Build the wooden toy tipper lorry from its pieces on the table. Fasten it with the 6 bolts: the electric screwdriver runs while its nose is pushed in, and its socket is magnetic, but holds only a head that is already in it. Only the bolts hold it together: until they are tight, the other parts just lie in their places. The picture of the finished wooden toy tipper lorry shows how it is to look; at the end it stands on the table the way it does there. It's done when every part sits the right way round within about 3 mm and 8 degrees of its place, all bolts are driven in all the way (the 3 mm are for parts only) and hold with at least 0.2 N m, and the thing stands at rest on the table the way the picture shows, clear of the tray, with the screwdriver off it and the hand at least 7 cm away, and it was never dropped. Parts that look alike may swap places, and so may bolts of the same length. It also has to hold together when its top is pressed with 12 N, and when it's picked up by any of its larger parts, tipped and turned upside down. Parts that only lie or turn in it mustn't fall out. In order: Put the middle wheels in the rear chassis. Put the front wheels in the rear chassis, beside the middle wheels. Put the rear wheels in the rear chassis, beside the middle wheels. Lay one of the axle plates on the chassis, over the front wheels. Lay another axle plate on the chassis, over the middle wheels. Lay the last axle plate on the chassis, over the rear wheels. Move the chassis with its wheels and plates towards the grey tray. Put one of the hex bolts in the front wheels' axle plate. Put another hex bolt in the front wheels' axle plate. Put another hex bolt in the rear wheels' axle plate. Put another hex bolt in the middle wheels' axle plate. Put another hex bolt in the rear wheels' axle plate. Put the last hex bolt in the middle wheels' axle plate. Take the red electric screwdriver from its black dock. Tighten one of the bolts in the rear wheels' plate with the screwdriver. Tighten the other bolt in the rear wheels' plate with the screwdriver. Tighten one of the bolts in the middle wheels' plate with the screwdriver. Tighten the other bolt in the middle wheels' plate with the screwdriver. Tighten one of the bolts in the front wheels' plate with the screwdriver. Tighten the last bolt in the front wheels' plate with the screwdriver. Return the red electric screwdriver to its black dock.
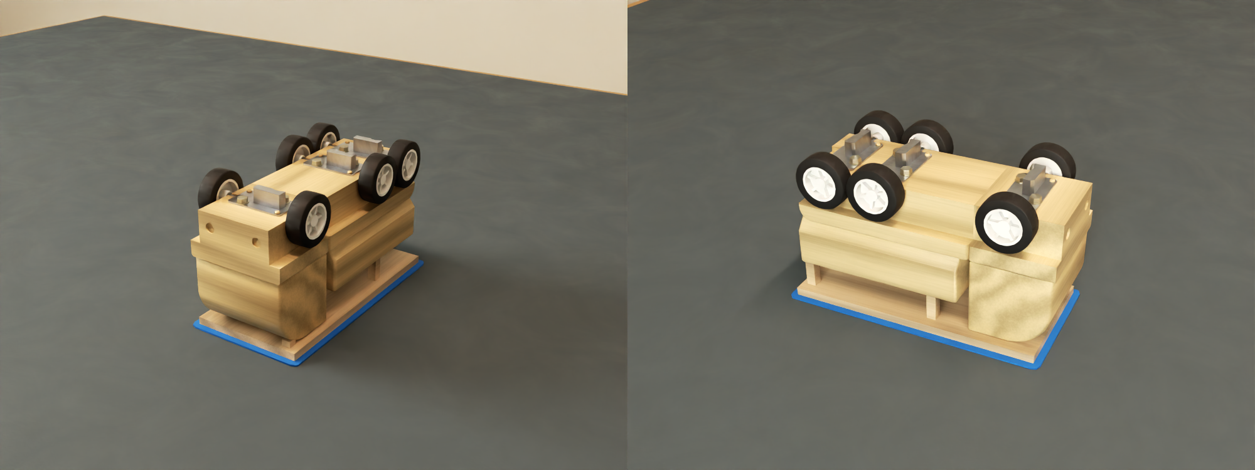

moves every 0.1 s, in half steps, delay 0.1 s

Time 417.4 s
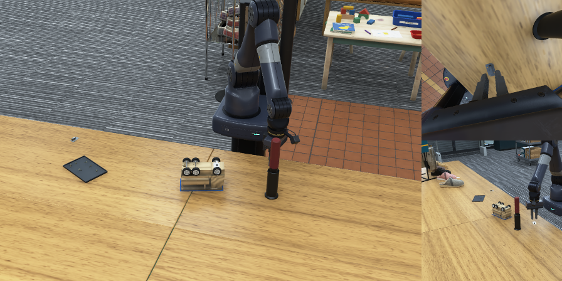C531 R564769655498600501449500414017e551643704

hold
hold
R498500501
hold
hold
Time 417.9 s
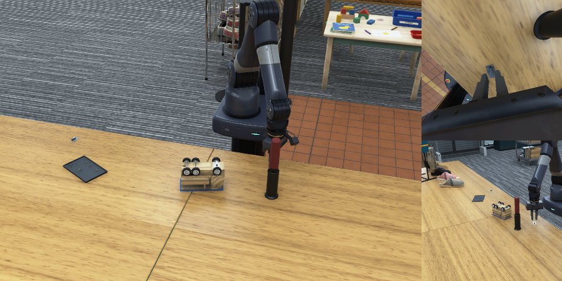C531 R564770655499600501448500415017e551644703

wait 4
R501510502
R501522502
R499526503
R500526504
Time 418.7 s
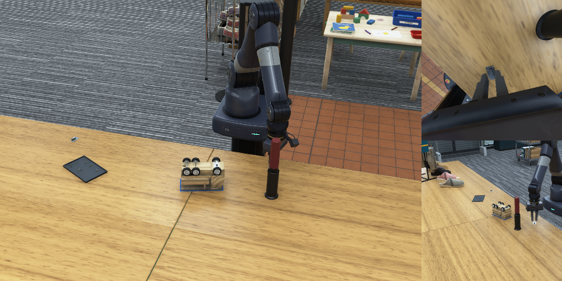C531 R564773655499600501448500415017e551645702

R500518504
hold
hold
R498498501499502498483
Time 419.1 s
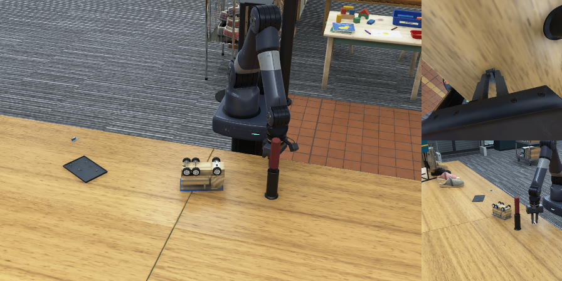C531 R564777655499600501448500415017e552647699

hold
R498498501500500500500
hold
hold
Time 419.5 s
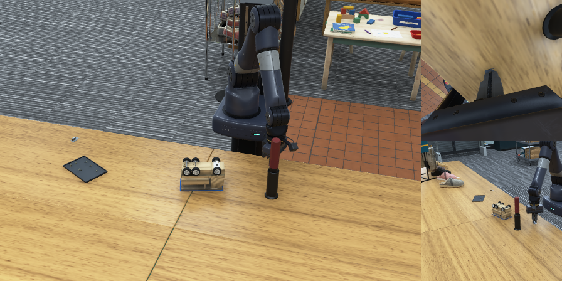C531 R564777655500600500447500415005e552647699

hold
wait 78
R500490500500502500500
R500476500500506500500
R497462499500520500500
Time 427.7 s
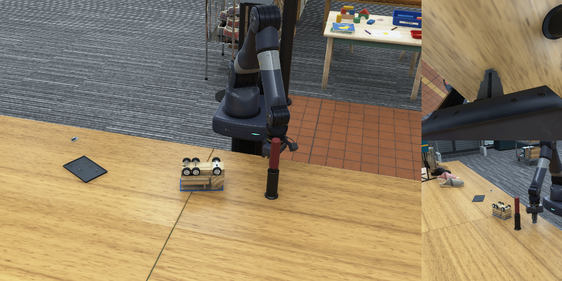C531 R564776655499600501447500415005e552646700

R493452498500538500500
R487446499500554500500
R480436499500568500500
R475438497500574500500
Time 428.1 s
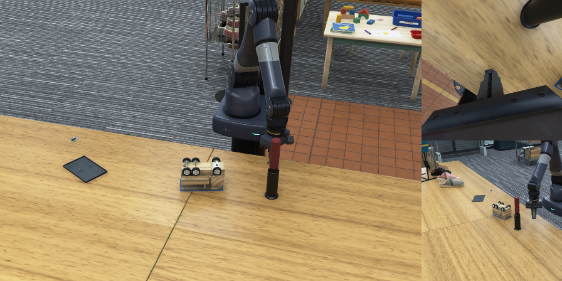C531 R563766654499600500426500433005e549642706

R469442492500580500500
R462452491500580500500
R454460492500580500500
R451468489500580500500
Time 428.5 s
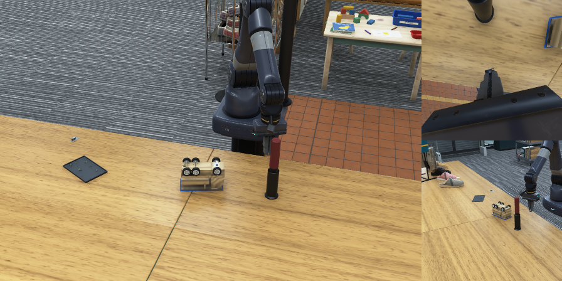C531 R556754653500600500401500485005e545638714

R451474484500578500500
R451480482500580500500
R451482484500580500500
R450486487500578500500
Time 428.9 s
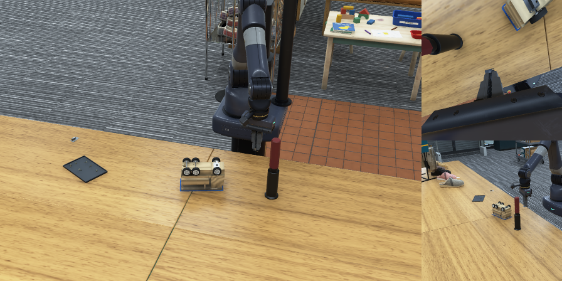C531 R546748649500600500411500545005e540637715

R450490487500578500500
R452494486500578500500
R450496487501580502500
R448496487501580502500
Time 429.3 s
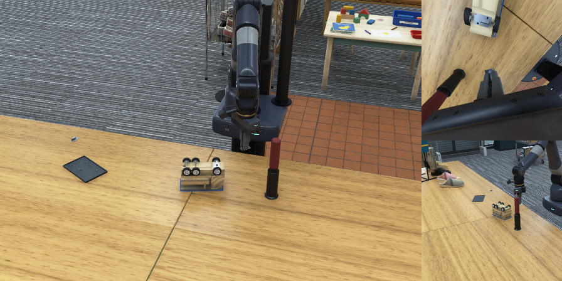C531 R535746646501600501452500588005e537637714

R449498489498578501500
R449500489498578501500
R449500489500580500500
R448498486500580500500
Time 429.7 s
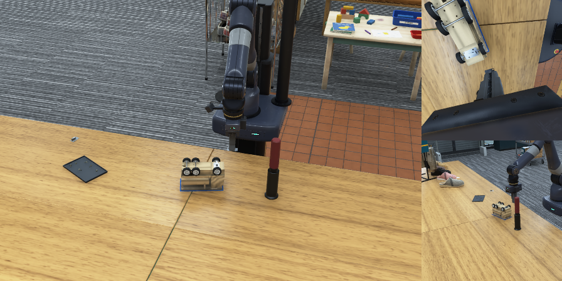C531 R524745643500600500511500599005e533638712

R447498484500580500500
R445500484501578502500
R441502484501578502500
R436502483498580501500
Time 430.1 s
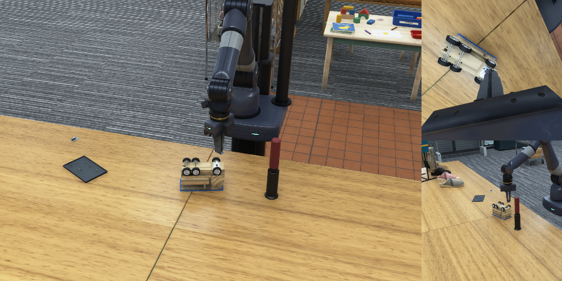C531 R514745640500600501560499580005e528641708

R434504482498578501500
R442510483500570500500
R453520488500558500500
R467528493501542502500
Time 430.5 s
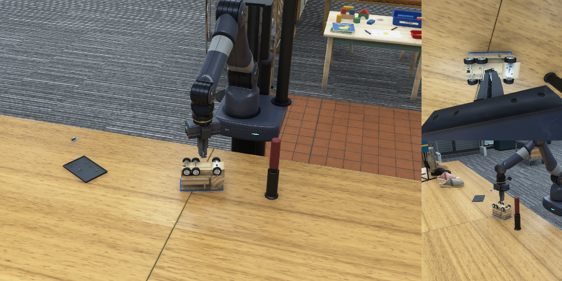C531 R500746636500600500595500532005e522644704

R484528497501522502500
R495520498498510501500
R500508500
hold
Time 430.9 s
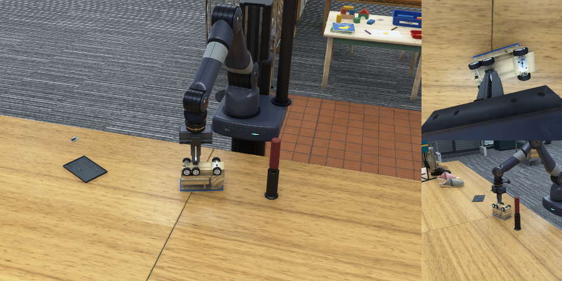C531 R494753634500600501600500505005e519647700

hold
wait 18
R501500502
R501508502
R501514502
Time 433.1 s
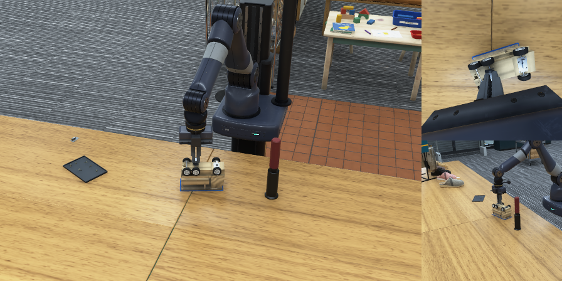C531 R494753634500600500600500505005e519647700

R501512502
R501508502
hold
hold
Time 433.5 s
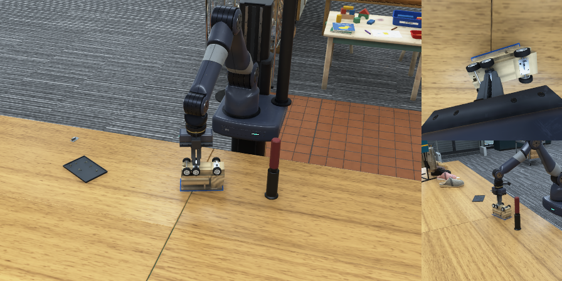C531 R494756634500600500600500505005e518648699

R501500502
R499502503
R499502503
R499504503
hold
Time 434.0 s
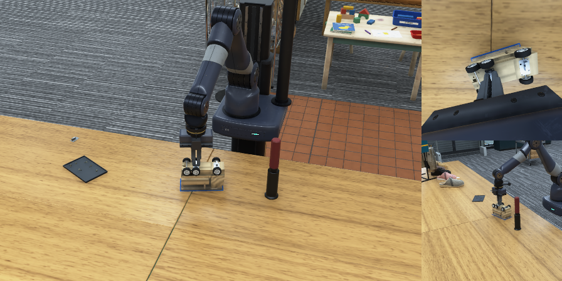C531 R494756634500600500600500505005e518648699

hold
R501500502
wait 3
R499500503500500500514
R499500503500500500507
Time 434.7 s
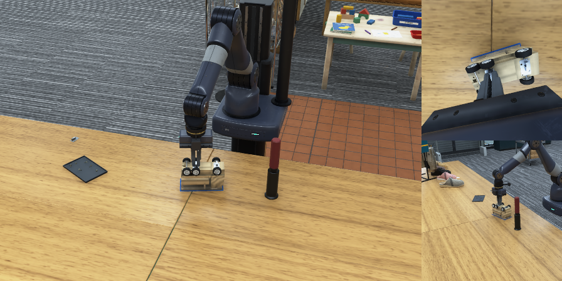C531 R494757634500600500600500505005e518648699

hold
hold
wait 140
R501494502
R501488502
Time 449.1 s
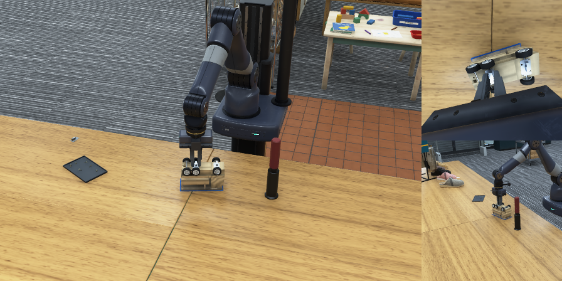C531 R494757634500600500600500505012e518648699

R499478503
R497468503
R478460517500504500500
R453458535500508500500
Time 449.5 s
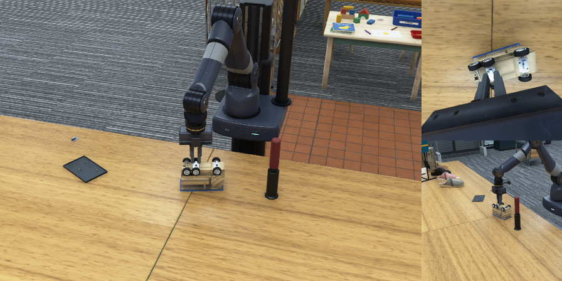C531 R494752634500600500600500505012e519647701

R431466549500510500500
R419478556500512500506
R414488560500512500500
R414494560502512499500
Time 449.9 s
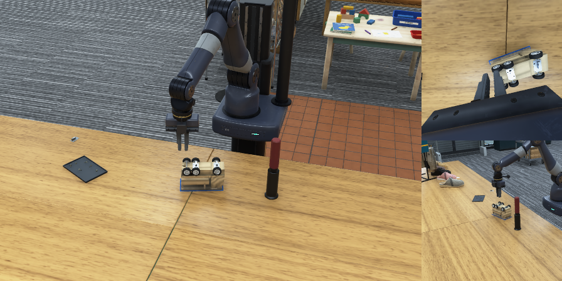C531 R480745644500600500600500497016e515643708

R411496564502514499500
R408498567501516502500
R409500566501516502500
R410500562501516502500
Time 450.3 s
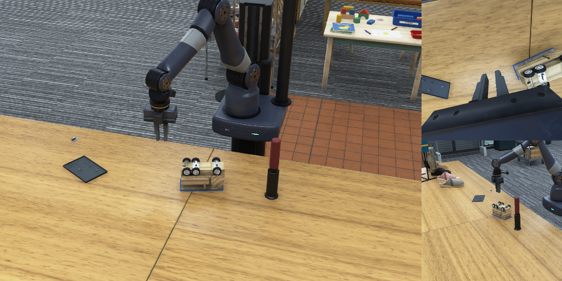C531 R460744658500600500599500487018e507643714

R413500558500516500500
R414496560500516500500
R416498560501516502500
R413502558501516502500
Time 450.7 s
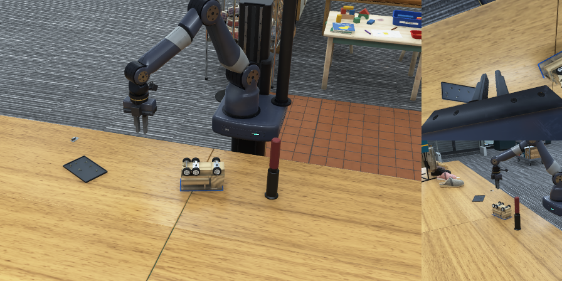C531 R441744671501600500597499475018e498646718

R417506559501516502500
R419512563500516500500
R423522561500514500500
R420532560501514502500
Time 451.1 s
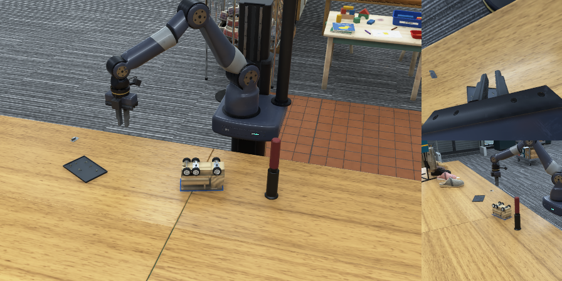C531 R422746684501600500593500463018e488650722

R431548549501512502500
R445566536501510502500
R467564521501508502500
R487548511
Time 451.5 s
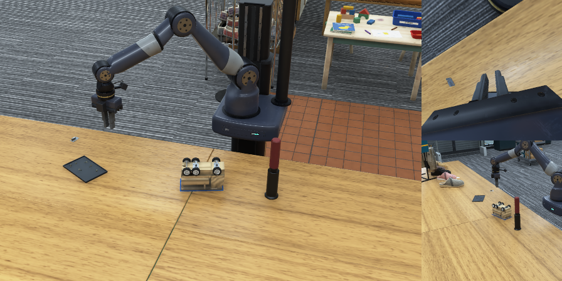C531 R406757695500600501589500454018e476660724

R497524503
R503508501500502500500
hold
hold
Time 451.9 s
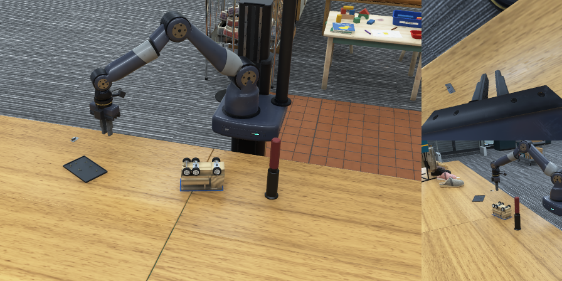C531 R405764696500600501588500452018e472663724

R500498500
hold
B500498500
B500489500
B500474500
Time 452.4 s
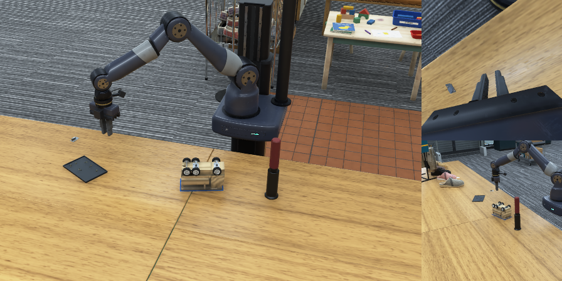C531 R404764696500600501588500452018e472663724

B500460500
B500450500
B500445500
B500447500
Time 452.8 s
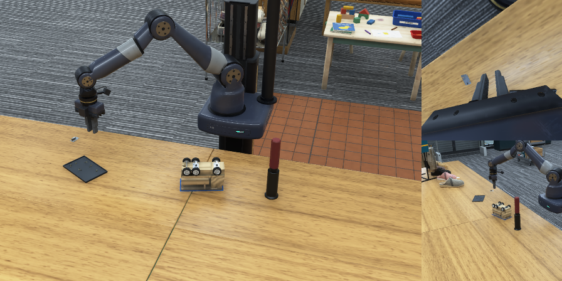C531 R386764701500600501588500452018e457663728

B500456500
B500468500
B500483500
hold
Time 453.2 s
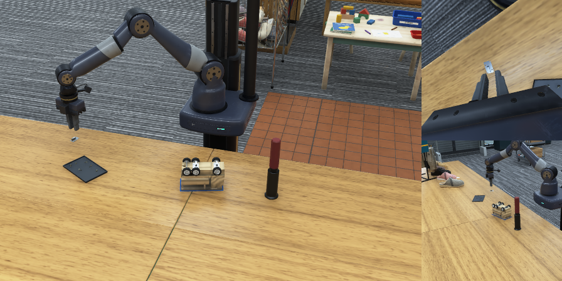C531 R369764706501600501588500452018e438663733

hold
hold
hold
hold
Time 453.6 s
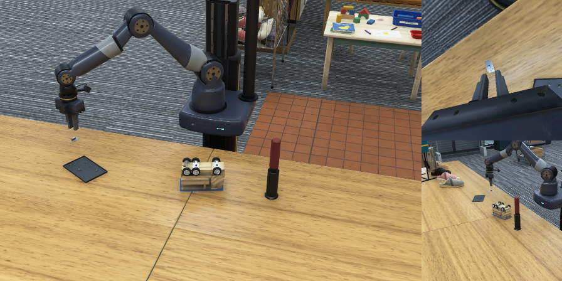C531 R369764706500600501588500452018e437663733

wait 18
R498506501
R492518501
R490528502
R496532501
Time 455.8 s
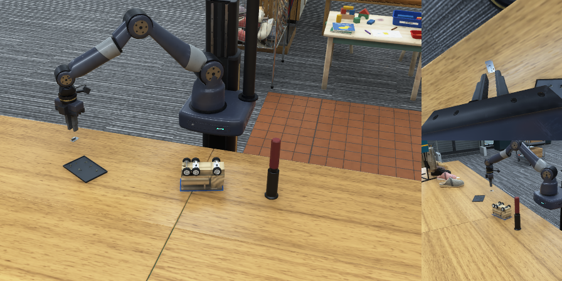C531 R368766706500600501588500452018e436665733

R503524501
hold
hold
hold
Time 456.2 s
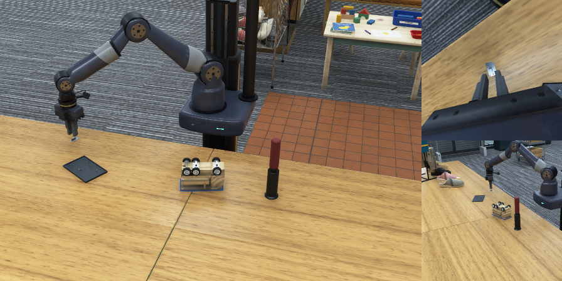C531 R367771706500600501588500452018e434667733

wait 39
R503504501
R501514504
R501524504500502500500
R501526504
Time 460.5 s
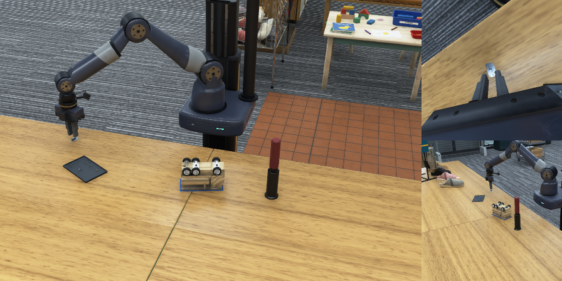C531 R367772706500600501588500452018e433668733

R501520502
hold
hold
R500498500498500501482
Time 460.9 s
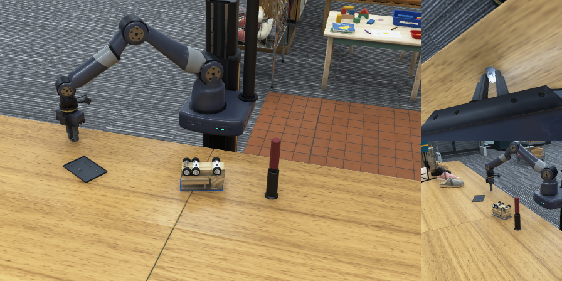C531 R367777706500600501587500451018e432670732

hold
hold
hold
hold
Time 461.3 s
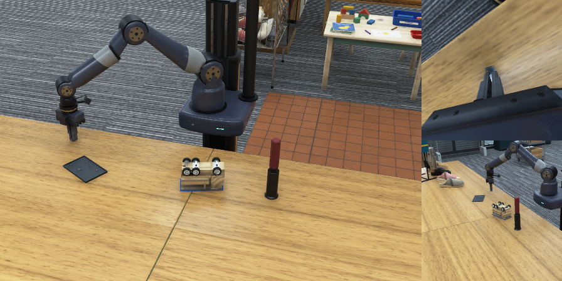C531 R367777706500600500587500451005e432670732

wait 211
R503496501
R503482501500498500500
R504462500500492500500
R513438495500476500500
